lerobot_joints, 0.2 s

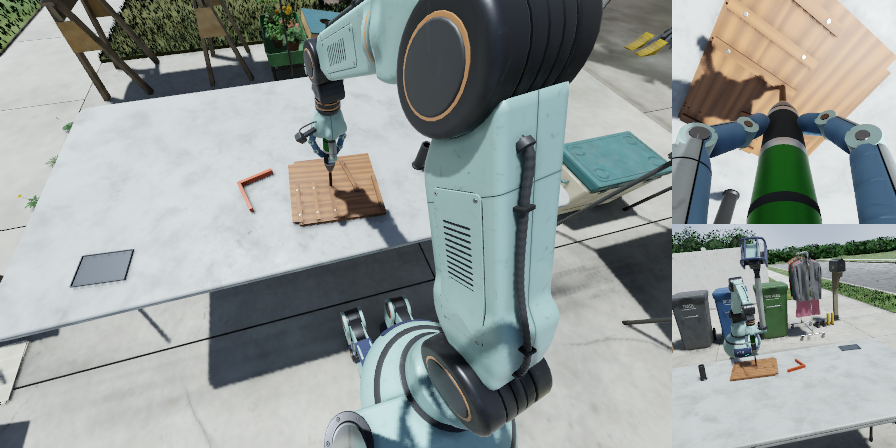R joints -10 24 85 -2 60 12, 519 94 165, 1 0 -100, 100 -1 1, 28, tips 0 -22 146, 19 11 146, -19 10 146. Torso joints 180. Base. Head -14 62. Camera 38 194 651, 46 -11 -88, -24 -97 0
{"j1.pos": -10.1, "j2.pos": 24.0, "j3.pos": 84.6, "j4.pos": -1.7, "j5.pos": 60.4, "j6.pos": 11.6, "grip.pos": 20, "thumb_x.pos": 0.0, "thumb_y.pos": -22.5, "thumb_z.pos": 145.9, "index_x.pos": 18.7, "index_y.pos": 10.7, "index_z.pos": 146.0, "middle_x.pos": -19.0, "middle_y.pos": 10.4, "middle_z.pos": 145.8, "t1.pos": 180.1, "forward.pos": 0.0, "left.pos": 0.0, "turn_left.pos": 0.0, "pan.pos": -14.0, "tilt.pos": 61.9}

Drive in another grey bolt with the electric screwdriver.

{"j1.pos": -10.1, "j2.pos": 25.1, "j3.pos": 85.2, "j4.pos": -1.8, "j5.pos": 58.9, "j6.pos": 11.9, "grip.pos": 9, "thumb_x.pos": 0.0, "thumb_y.pos": 5.9, "thumb_z.pos": 129.6, "index_x.pos": -15.1, "index_y.pos": -7.3, "index_z.pos": 120.1, "middle_x.pos": 15.0, "middle_y.pos": -7.5, "middle_z.pos": 120.9, "t1.pos": 179.6, "forward.pos": 0.0, "left.pos": 0.1, "turn_left.pos": 0.0, "pan.pos": -14.2, "tilt.pos": 61.8}
